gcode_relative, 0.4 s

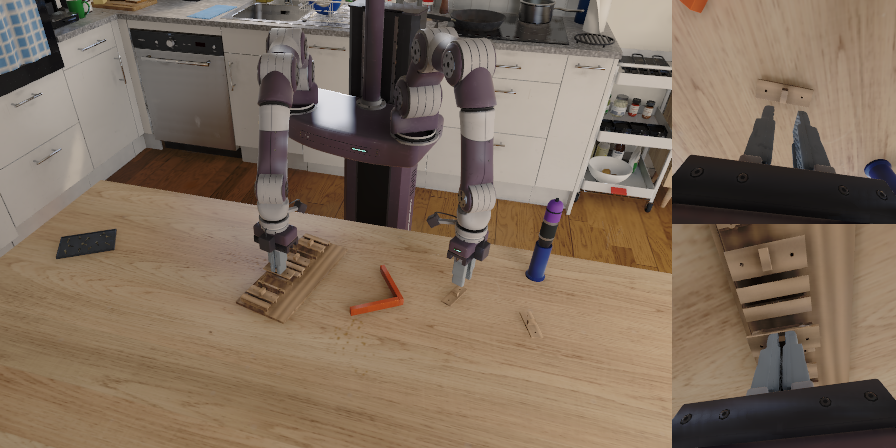R 490 30 55, 0 0 -100, -1 100 0, 7. L 319 438 68, 0 0 -100, -98 21 0, 24. Base. Camera 1260 636 876, -71 -40 -58, -50 87 0

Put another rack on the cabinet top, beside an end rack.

T1 G91 G1 X-0.7 Y-0.6 Z-6.9 A0.0 B0.0 C-0.3 S0.0
T2 G91 G1 X-0.9 Y-3.8 Z-11.5 A0.0 B0.0 C-0.2 S23.6
